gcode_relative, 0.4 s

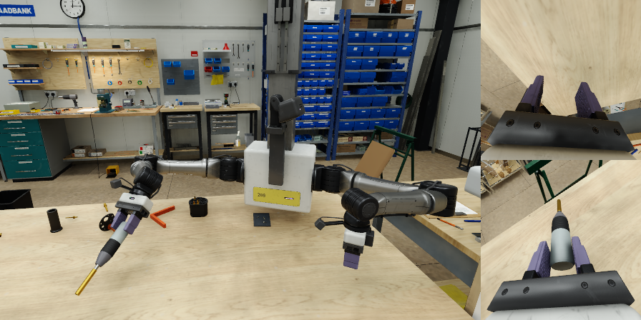R 602 -382 229, 81 -4 -59, -5 -100 0, 37. L 452 290 156, 0 0 -100, -99 17 0, 56. Base. Camera 1207 179 689, -91 -28 -32, -29 96 -1

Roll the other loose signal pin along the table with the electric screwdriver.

T1 G91 G1 X0.4 Y0.3 Z0.1 A0.0 B0.0 C0.0 S0.0
M100 (base) 65.4 30.4 3.1
